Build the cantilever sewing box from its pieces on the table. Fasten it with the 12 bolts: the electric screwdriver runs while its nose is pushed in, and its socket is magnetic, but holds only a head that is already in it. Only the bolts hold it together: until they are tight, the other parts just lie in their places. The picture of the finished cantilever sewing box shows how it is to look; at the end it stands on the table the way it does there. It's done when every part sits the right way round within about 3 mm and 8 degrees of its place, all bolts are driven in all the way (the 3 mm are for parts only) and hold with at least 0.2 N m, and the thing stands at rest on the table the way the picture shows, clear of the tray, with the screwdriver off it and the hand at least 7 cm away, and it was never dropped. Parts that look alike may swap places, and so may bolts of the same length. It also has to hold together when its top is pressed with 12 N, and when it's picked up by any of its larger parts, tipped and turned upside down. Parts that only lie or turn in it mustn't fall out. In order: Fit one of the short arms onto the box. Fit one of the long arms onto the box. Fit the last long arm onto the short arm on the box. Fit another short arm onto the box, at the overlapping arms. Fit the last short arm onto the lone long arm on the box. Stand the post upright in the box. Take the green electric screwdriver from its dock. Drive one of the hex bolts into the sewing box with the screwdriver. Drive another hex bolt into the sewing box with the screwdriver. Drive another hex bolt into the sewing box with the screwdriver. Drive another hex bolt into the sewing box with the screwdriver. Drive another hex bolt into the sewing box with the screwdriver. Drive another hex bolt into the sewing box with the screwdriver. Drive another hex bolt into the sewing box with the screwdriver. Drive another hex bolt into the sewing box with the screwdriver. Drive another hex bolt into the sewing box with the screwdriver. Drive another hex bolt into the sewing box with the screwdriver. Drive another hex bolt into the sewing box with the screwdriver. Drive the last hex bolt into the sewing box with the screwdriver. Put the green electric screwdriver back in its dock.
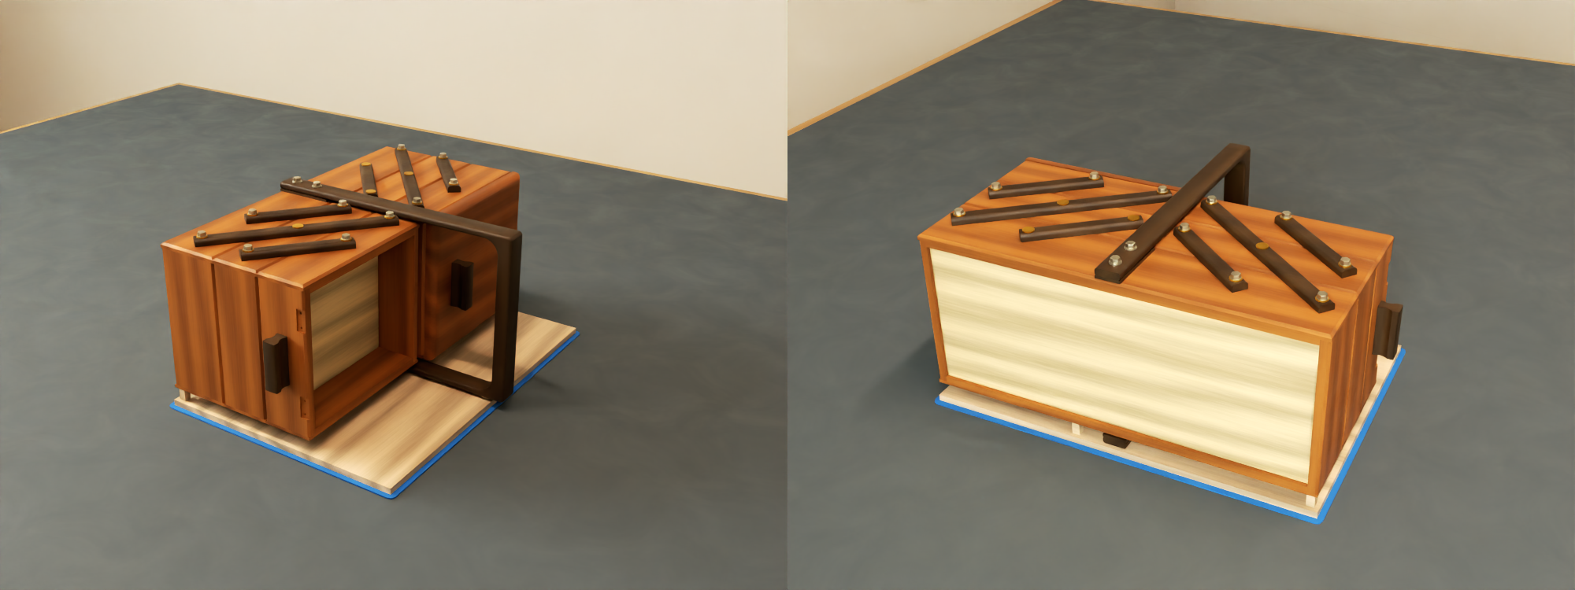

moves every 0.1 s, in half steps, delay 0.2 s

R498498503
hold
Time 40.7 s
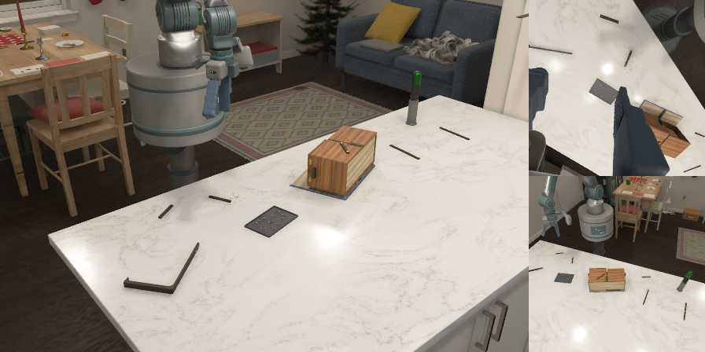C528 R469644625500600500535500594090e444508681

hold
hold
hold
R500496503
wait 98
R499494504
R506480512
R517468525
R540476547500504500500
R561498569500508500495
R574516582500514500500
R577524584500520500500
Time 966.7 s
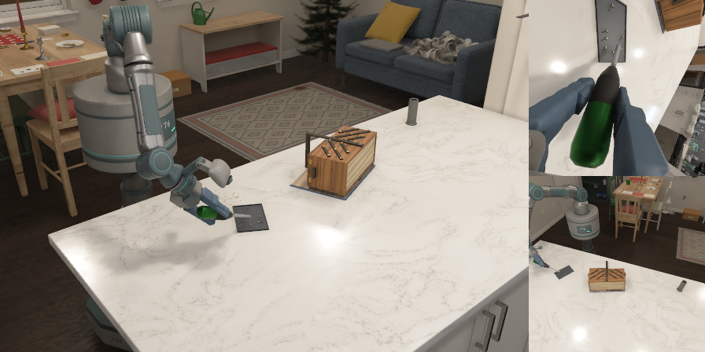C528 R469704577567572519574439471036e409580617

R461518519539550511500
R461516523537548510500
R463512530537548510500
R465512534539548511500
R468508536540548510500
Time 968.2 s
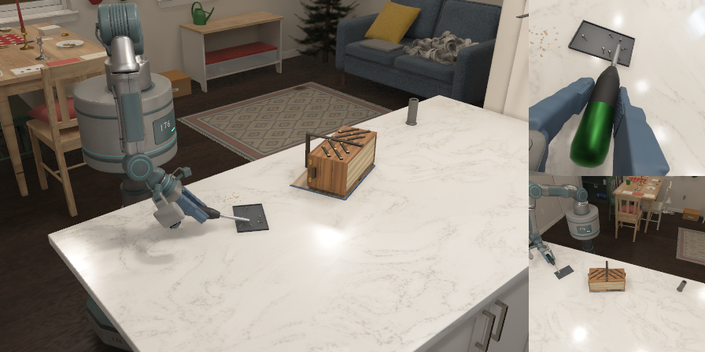C528 R454716591566574511516500401036e403578616

R498496503501500498500
hold
hold
hold
hold
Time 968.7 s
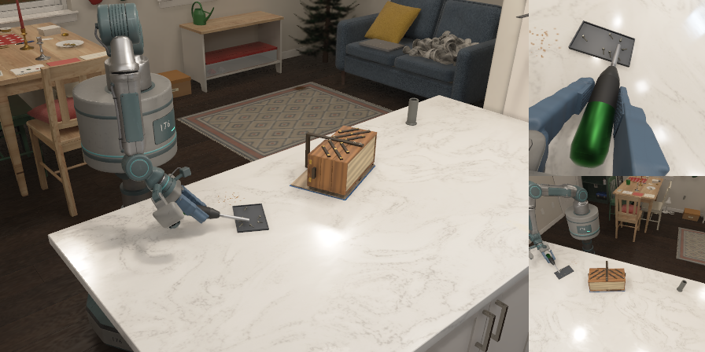C528 R454716591566574511516500401036e403578616

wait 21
R503496502
R512502504
R521506505
R524508508
R522506507
R520502507
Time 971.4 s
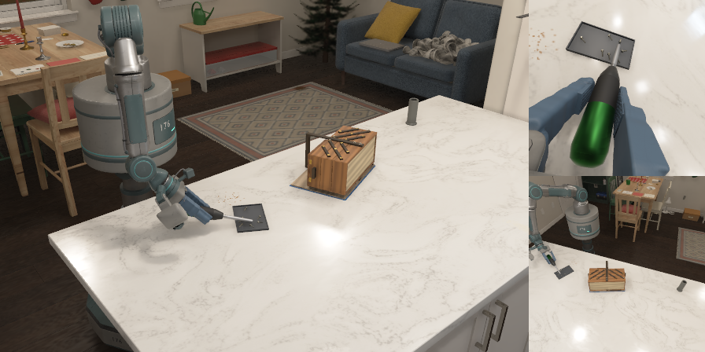C528 R458717592566574511516500401036e406580616

R518498506
R518496506
R516496505
R509496504
hold
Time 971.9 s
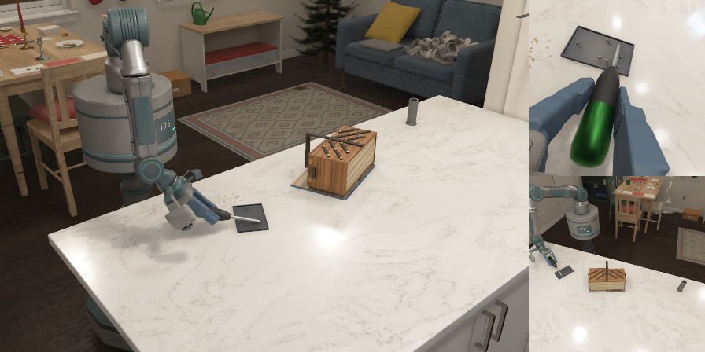C528 R463718593567574511516501401036e409581617

hold
R499496502
hold
hold
hold
hold
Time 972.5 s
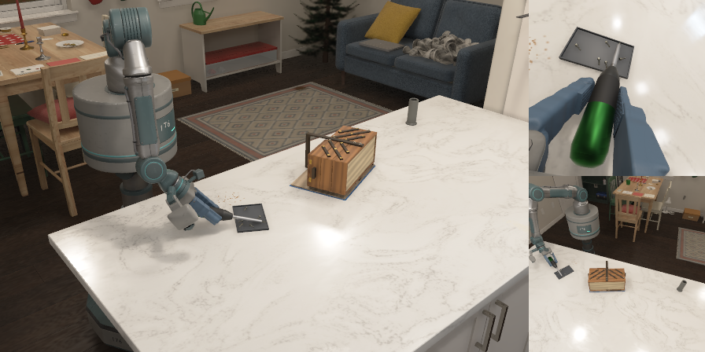C528 R464718593567573511516500401036e410581617

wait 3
R500498503
hold
R502500504
R502502504
hold
R503500502
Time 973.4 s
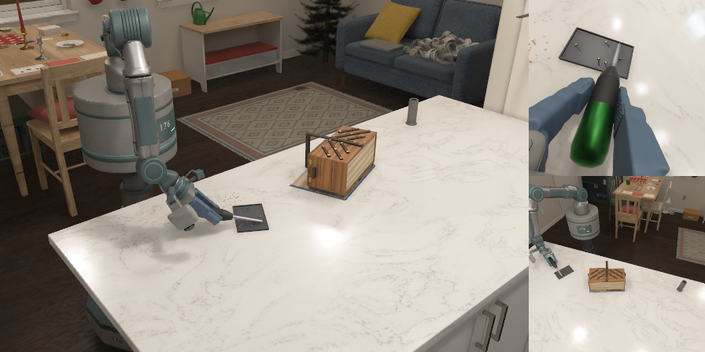C528 R464718593568573511516501401036e410582617

R505500504
hold
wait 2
R504500505
hold
hold
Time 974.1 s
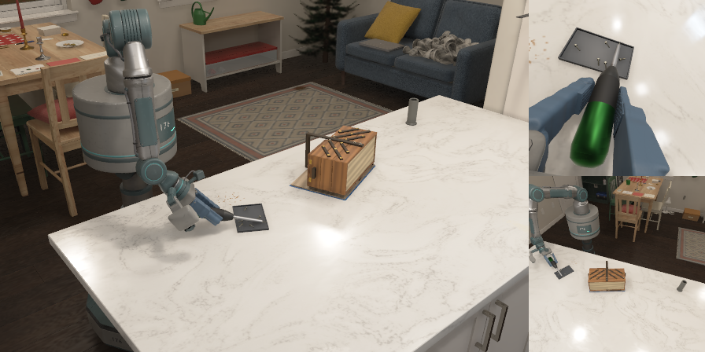C528 R464719593568573512516501401036e410582617

hold
R505502504
hold
hold
R504500505
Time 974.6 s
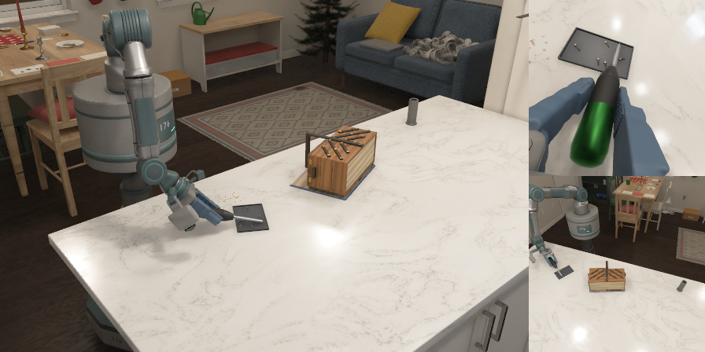C528 R464719593568573512516500401036e410583617

hold
hold
hold
hold
hold
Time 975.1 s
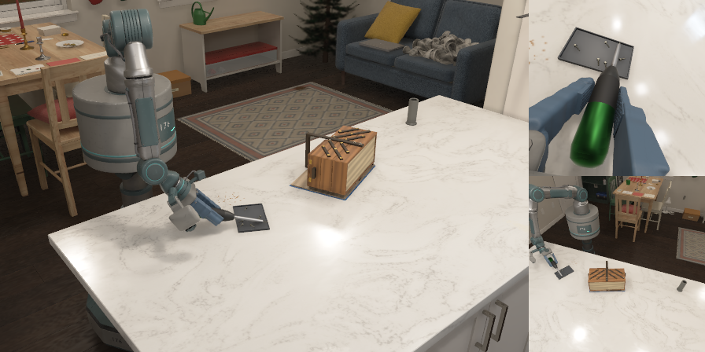C528 R465719593568573512516500401036e410582617

hold
hold
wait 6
R495492504
R484482501
R473474500
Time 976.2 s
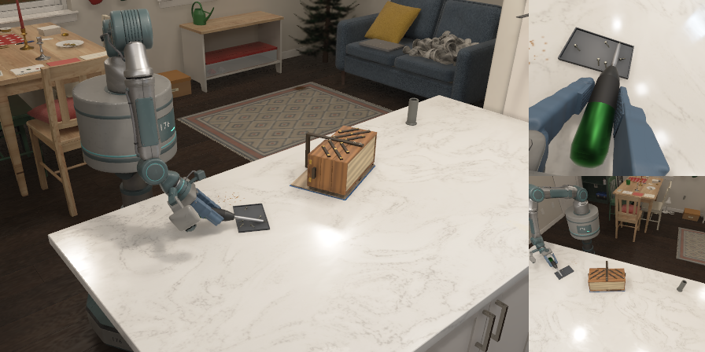C528 R464719593567573512516501401036e410582617

R461472496
R456478495
R456484495
R471490499
hold
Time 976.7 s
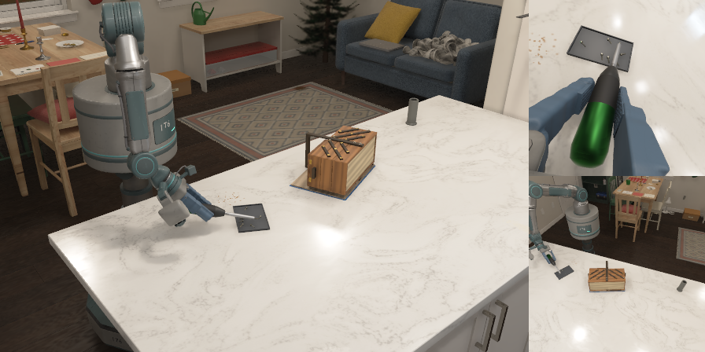C528 R456714591567574511516500401036e404577617

hold
hold
R499496502
hold
hold
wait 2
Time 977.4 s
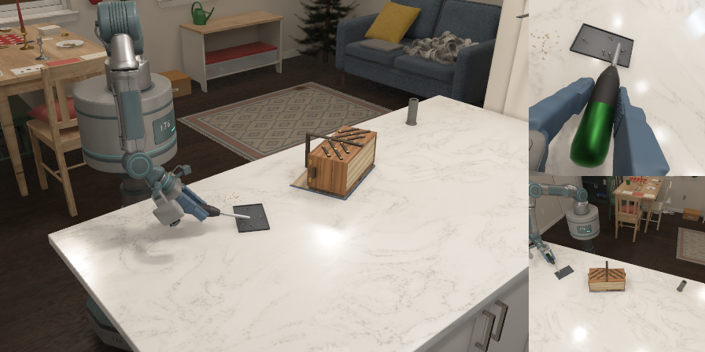C528 R454714591566574511516500401036e403577616

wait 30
R498492503
R505472504496496499500
R514450505491492498500
R530436502484482498500
R543440499478472496500
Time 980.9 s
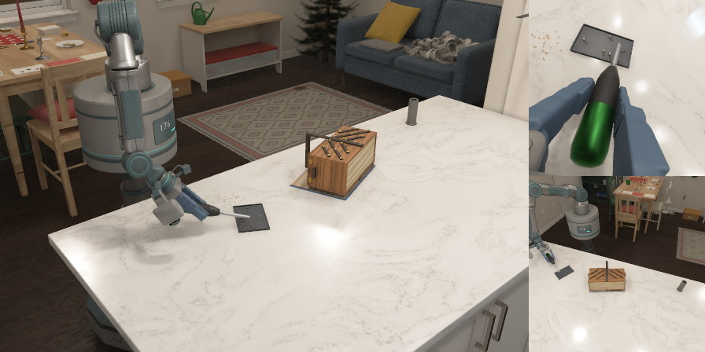C528 R455711591567574511518498402036e403573618

R555446493472462494500
R560450492466456492500
R563448492463452493500
R565446493460452493500
R568446495460452493500
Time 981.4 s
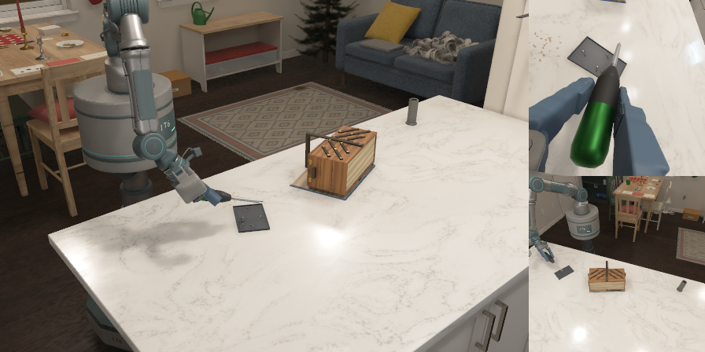C528 R468698590566574513545475414036e411565624

R572448500462450492500
R574446507463450493500
R576444511462450492500
R579442518462452492500
R578442522464450491500
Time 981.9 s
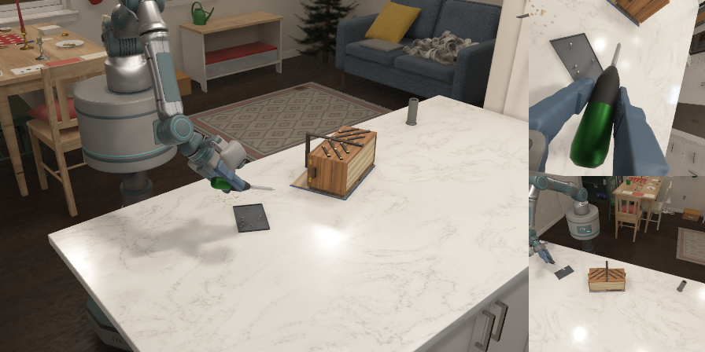C528 R486686590563576516573449454036e420560631

R577444527464450491500
R575446530464450491500
R576446536464450491500
R575446540464448491500
R574444544464448491500
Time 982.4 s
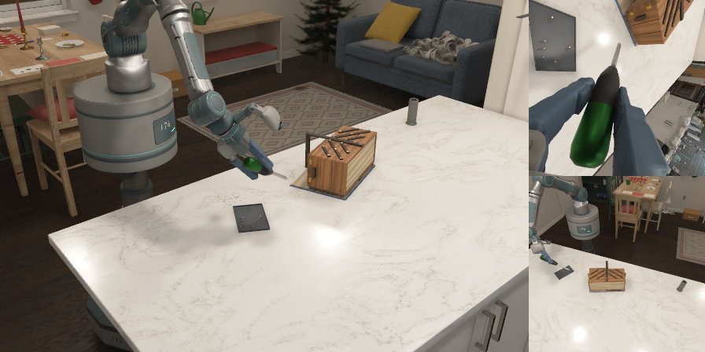C528 R506673596561577519577437508036e429555640

R572446550464448491500
R570446554465448490500
R567448557465448490500
R564452562467448491500
R563454566467448491500
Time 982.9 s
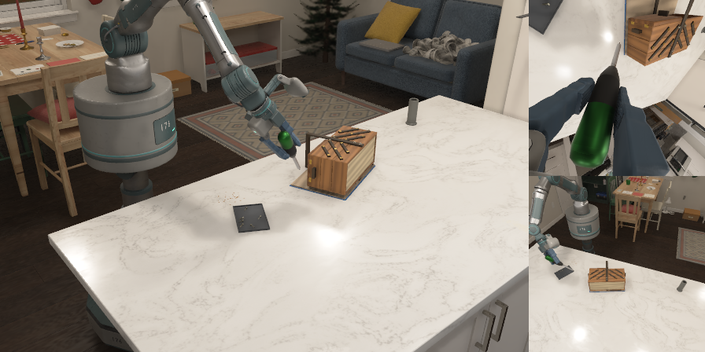C528 R525661607558579522556442559036e436551650

R558458567467448491500
R554460569467448491500
R551464569467446491500
R550466571467446491500
R547470572467446491500
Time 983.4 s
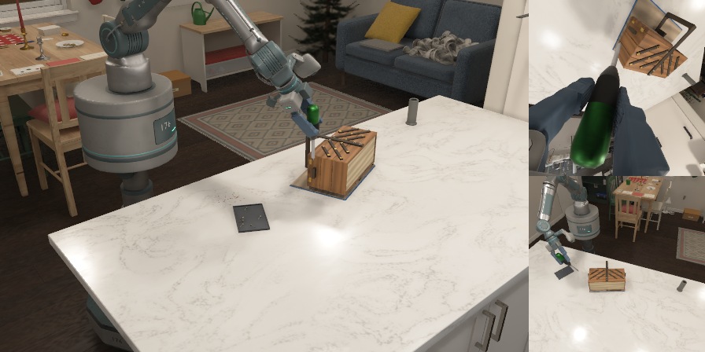C528 R540651623553581524517462591036e443548660

R544472572469446492500
R540480571472448492500
R539484568473454493500
R538496563478460493500
R540506557484468495500
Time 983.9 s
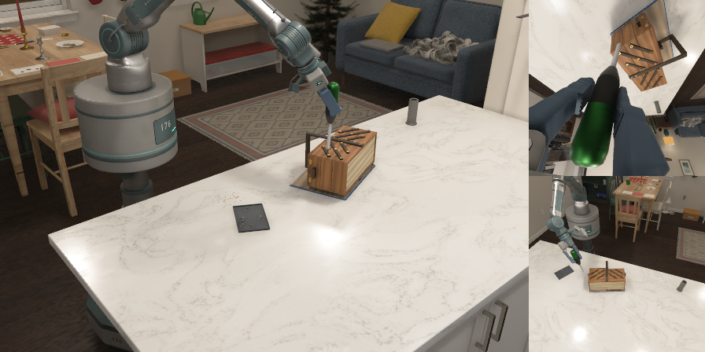C528 R551646641548584525470489595036e448547669

R528524536492480497500
R515532516497492498500
R502524501
R497506500
hold
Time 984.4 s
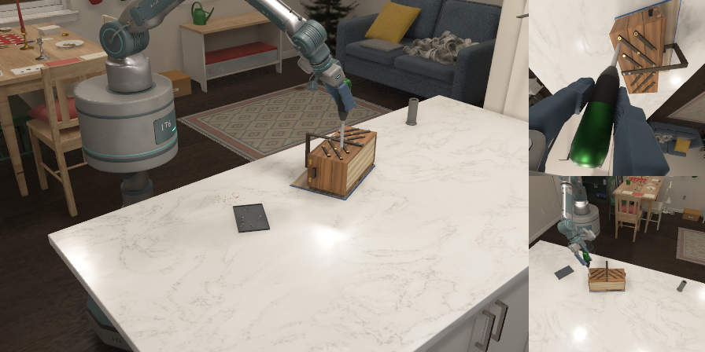C528 R559651650545586526451499587036e454552672

hold
hold
hold
R497496500
hold
hold
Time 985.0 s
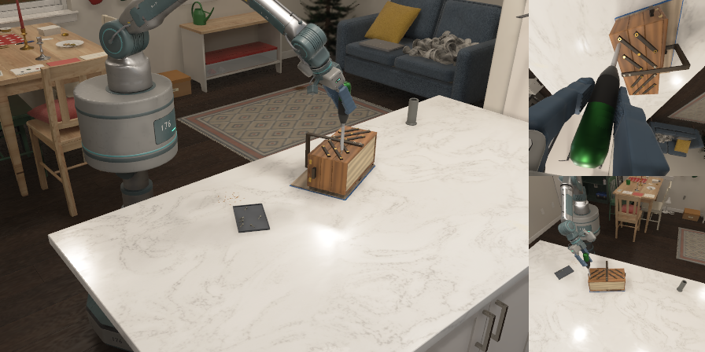C528 R559652650545585526452499587036e454552672

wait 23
R497498500
R497504498
R497506498
R497506498
R496504499
R496504499
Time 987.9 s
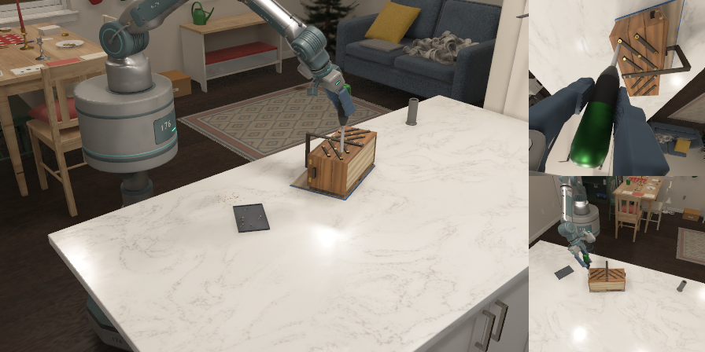C528 R559654650545585526452499587036e454553671

R497504500
R499502502
R499500502
hold
hold
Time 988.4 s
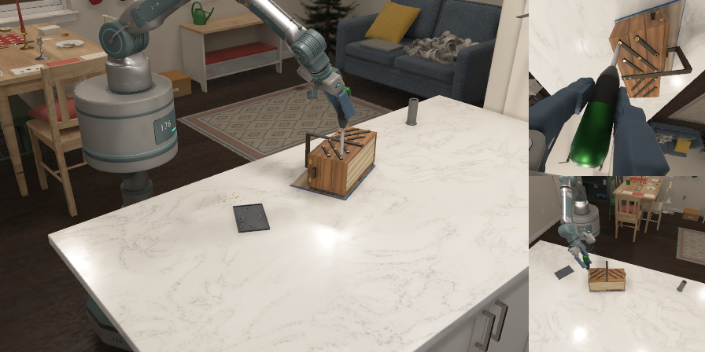C528 R559656649545585526452499587036e455554671

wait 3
R496498502
R496502502
R496506502
R499508502
R499510502
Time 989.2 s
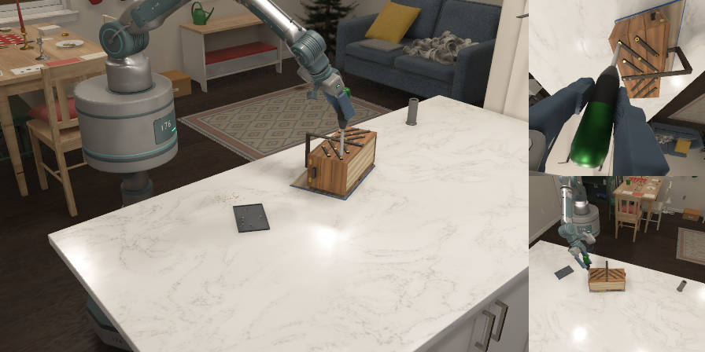C528 R559656649545585526452499587036e455554671

R497510500
hold
hold
R499506502497500500500
hold
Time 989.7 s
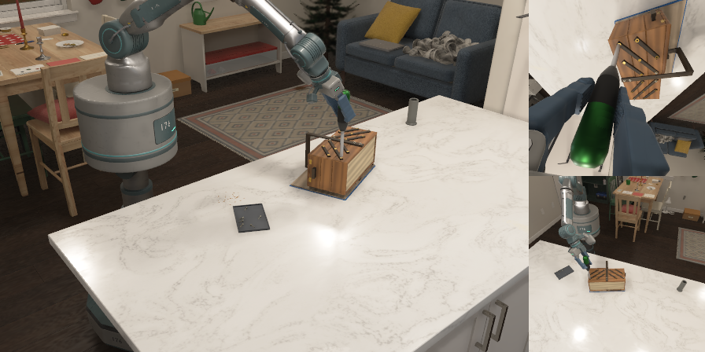C528 R559658649545585526452499587036e456555670

R496506502
R497506500
R497506500
hold
R497508500
